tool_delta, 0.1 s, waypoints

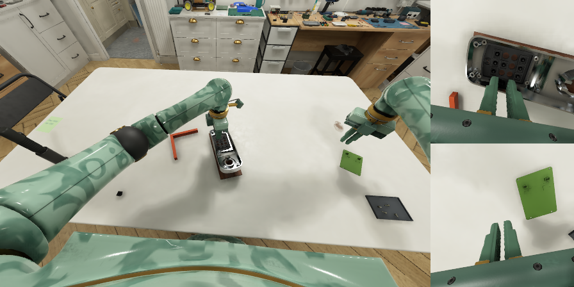R 508 449 327, -1 100 -1, 77 0 -63, 8. L 10 480 377, -1 100 0, 22 0 -98, 14. Base. Camera 1311, 0 82 57, 100 0 0

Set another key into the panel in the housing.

R537559511500501496501 L500501522500500500495 B500500500
